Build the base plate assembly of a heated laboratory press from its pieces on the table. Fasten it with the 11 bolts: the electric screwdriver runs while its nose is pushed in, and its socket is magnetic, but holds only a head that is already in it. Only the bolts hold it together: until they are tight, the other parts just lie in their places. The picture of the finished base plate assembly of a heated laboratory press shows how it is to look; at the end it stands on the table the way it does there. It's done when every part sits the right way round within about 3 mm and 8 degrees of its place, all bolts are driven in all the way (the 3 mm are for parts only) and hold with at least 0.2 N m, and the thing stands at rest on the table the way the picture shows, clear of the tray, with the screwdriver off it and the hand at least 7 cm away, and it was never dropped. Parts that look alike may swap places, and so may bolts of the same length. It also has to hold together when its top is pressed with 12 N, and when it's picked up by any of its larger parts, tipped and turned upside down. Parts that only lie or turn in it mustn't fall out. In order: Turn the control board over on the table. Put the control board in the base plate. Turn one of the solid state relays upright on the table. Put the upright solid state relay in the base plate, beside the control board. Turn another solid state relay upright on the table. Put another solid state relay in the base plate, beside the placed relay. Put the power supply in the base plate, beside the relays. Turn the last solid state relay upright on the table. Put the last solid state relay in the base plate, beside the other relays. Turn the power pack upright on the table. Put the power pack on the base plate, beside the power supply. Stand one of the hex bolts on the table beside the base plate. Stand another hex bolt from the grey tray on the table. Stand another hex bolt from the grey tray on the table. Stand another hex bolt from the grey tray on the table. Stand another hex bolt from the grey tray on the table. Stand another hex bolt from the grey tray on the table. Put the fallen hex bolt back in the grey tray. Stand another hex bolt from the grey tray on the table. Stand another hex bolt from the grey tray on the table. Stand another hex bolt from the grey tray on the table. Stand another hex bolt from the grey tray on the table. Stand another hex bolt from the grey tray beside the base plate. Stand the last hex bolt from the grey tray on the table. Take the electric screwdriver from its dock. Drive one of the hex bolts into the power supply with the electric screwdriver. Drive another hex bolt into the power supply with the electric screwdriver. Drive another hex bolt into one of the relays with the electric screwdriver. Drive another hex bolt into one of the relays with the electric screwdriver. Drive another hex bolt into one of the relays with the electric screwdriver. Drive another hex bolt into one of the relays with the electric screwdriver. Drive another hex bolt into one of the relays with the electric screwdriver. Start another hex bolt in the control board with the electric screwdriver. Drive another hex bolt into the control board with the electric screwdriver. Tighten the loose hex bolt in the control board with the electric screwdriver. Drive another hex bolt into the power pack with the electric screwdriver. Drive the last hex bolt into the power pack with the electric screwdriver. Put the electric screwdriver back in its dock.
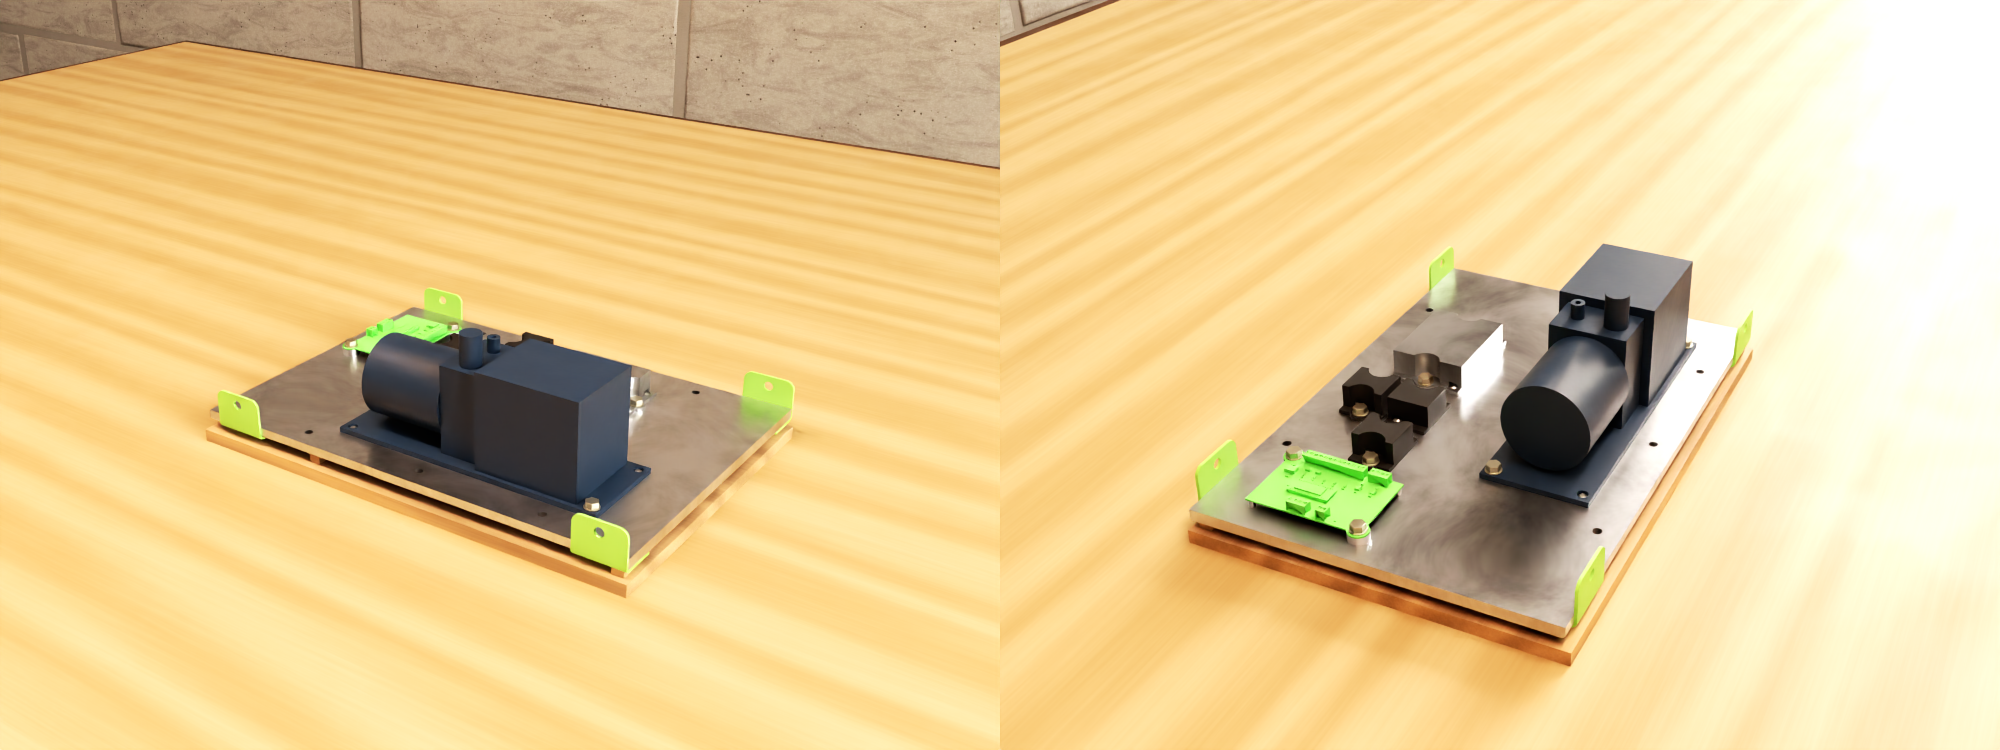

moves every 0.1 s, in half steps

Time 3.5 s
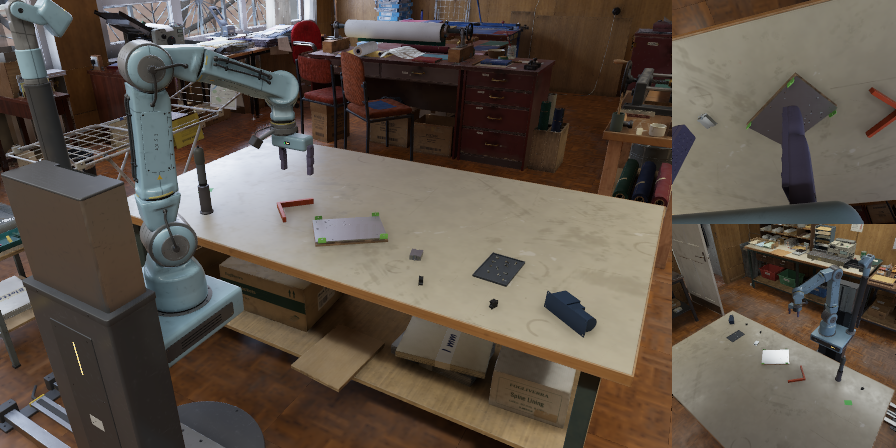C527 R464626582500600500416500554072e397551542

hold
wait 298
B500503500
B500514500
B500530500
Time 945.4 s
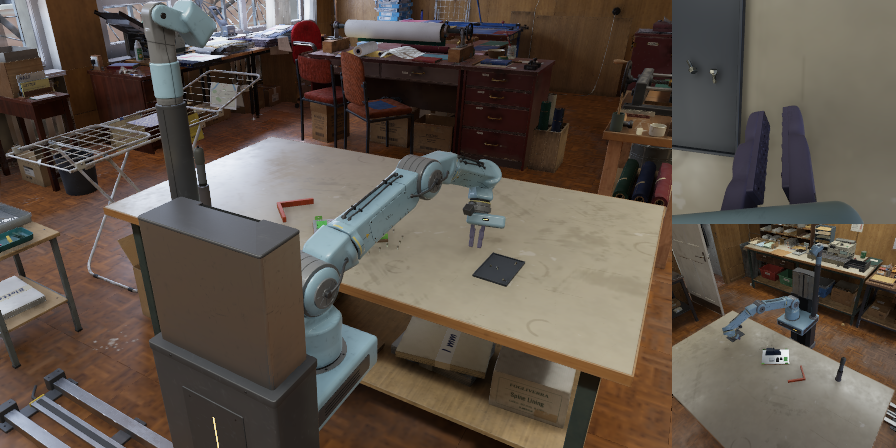C527 R594690586482586453407499536011e547623555

R537500455479470506500
R535502456480470505500
R533504456482472504500
R531504461482474502500
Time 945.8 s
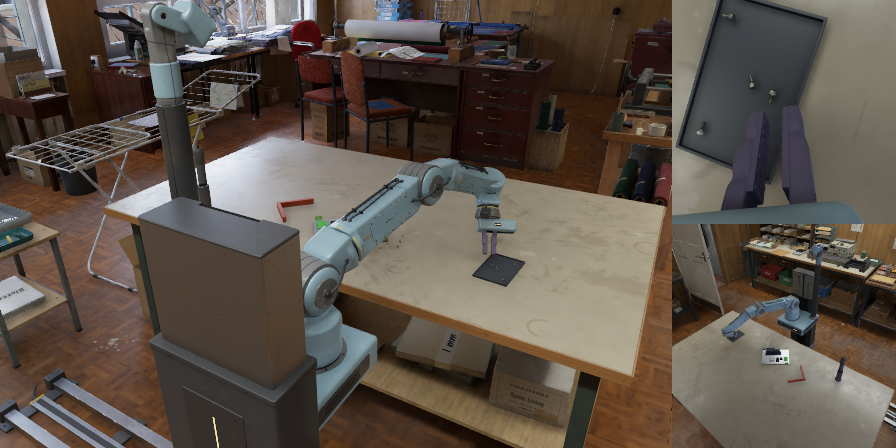C527 R603691575492577436401499512011e549628556

R524502472485480501500
R514502485492488501500
R506502492
hold
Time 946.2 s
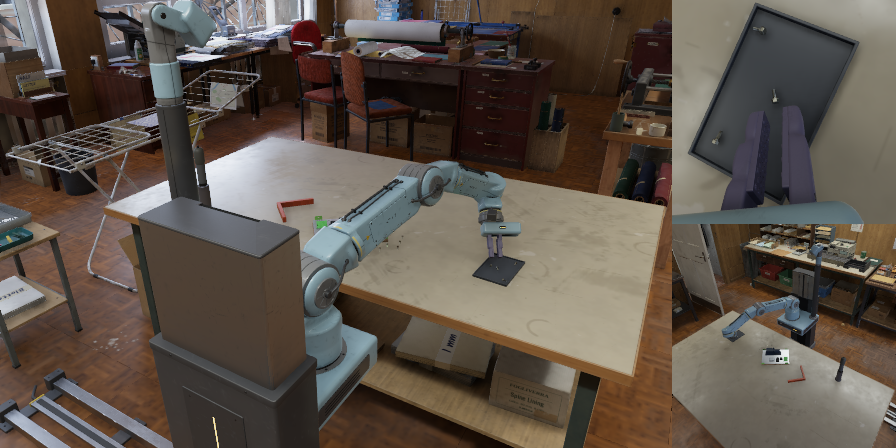C527 R605691572496573432400499504011e549628556

hold
hold
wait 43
R501504496500498500500
R501510491499496498500
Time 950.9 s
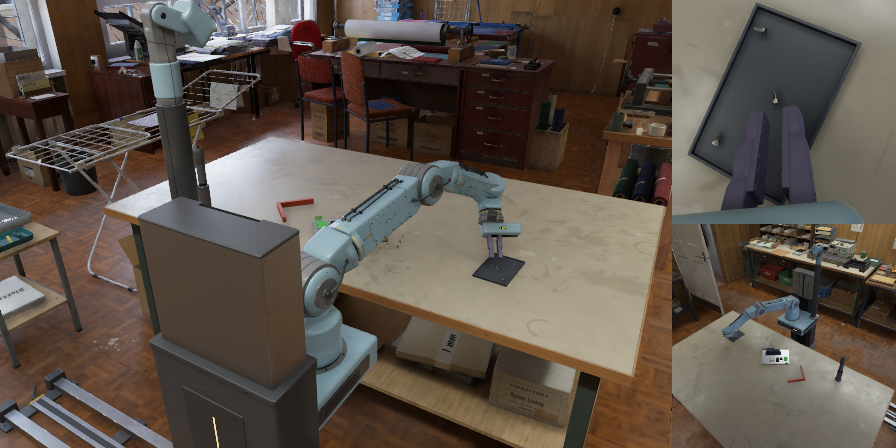C527 R606692571497573432400500503011e549628556

R501516485499494498500
R502518482502492499500
R505518483
R502516489500496500500
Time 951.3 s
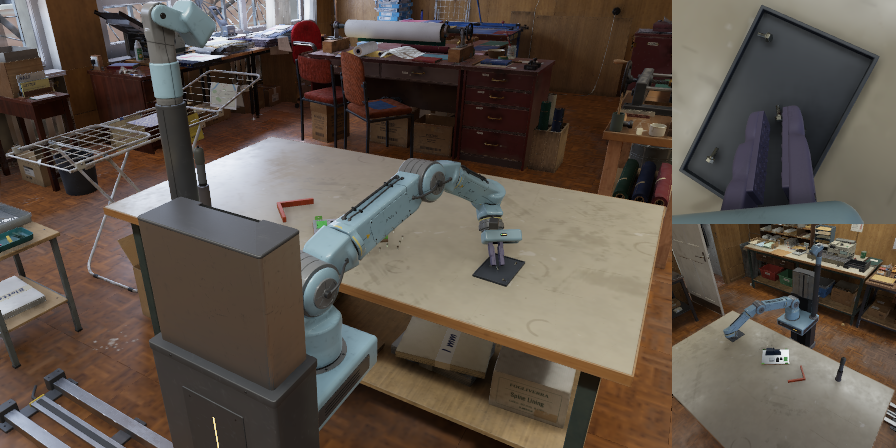C527 R606696568501573432400500499011e549625554

R500512494
R499506498
hold
R500504500
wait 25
R500504500500500500494
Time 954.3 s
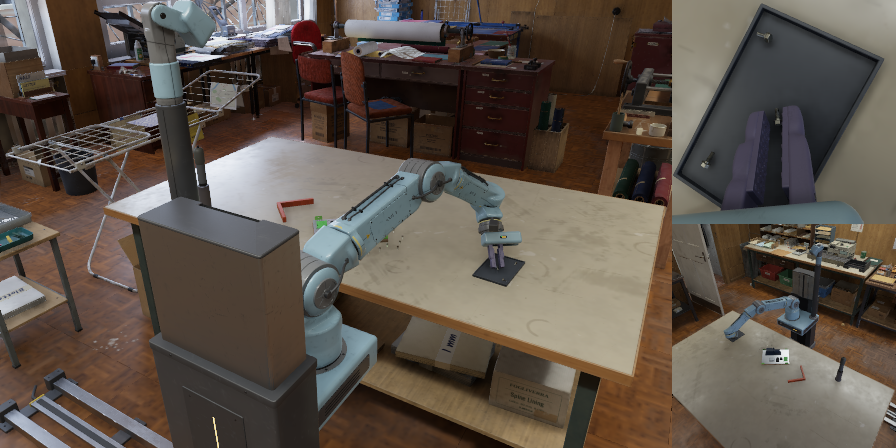C527 R606697567501573432400500498011e549625554

R500504500500500500494
R500504500500500500489
hold
hold
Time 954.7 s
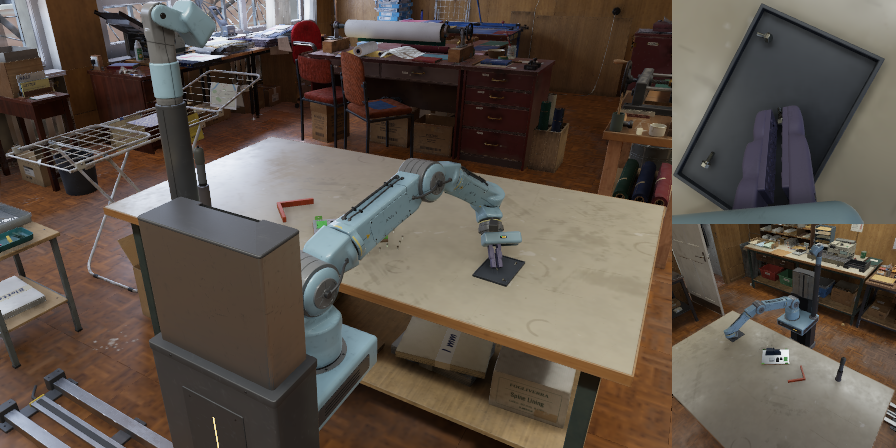C527 R606697567501573432400500498006e549625554

hold
R500502500
R498498501
R495490504504498501500
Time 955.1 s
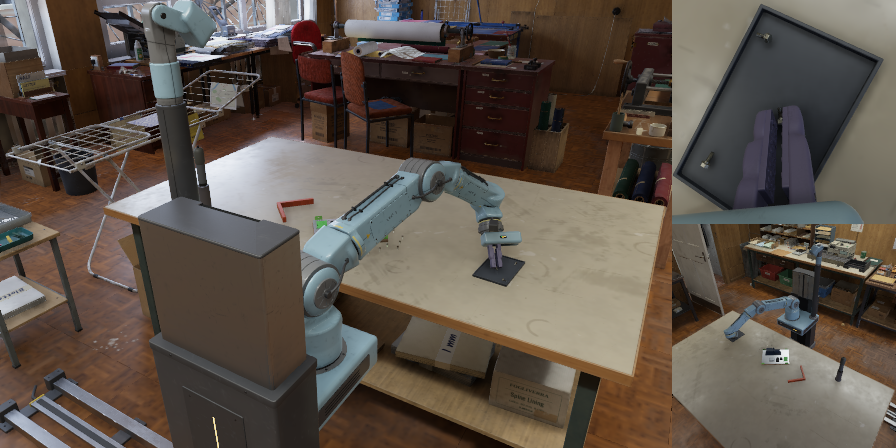C527 R606696567501573432400500498006e549625554

R484480510511496500500
R476478515519492500500
R468482522525490499500
R461488527528488501500
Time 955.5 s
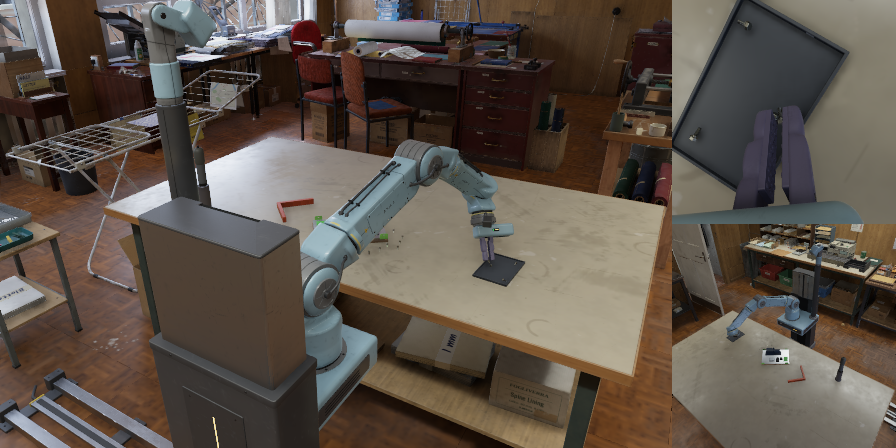C527 R600692571505583444400501492006e546612551

R456492531530486502500
R454496531533486503500
R454498531534486505500e496446459
R455500529532486506500
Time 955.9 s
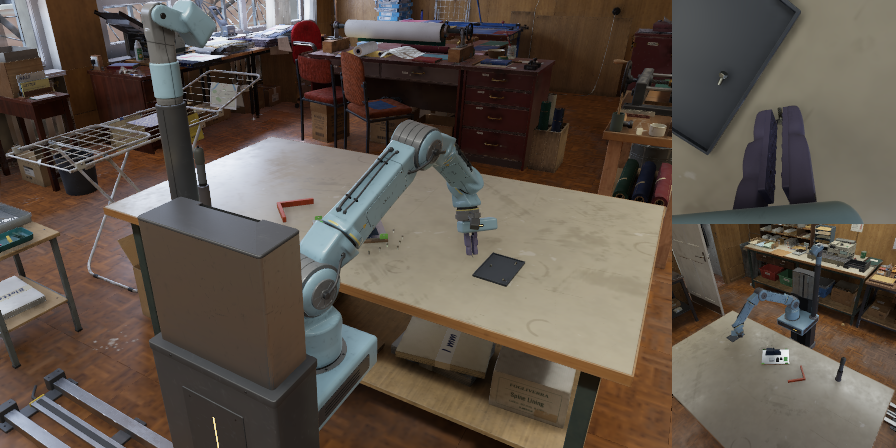C527 R591692577508593464402502482006e543599544

R455498529532486506500
R454498531532486506500
R454500531530486506500
R456500531531486508500
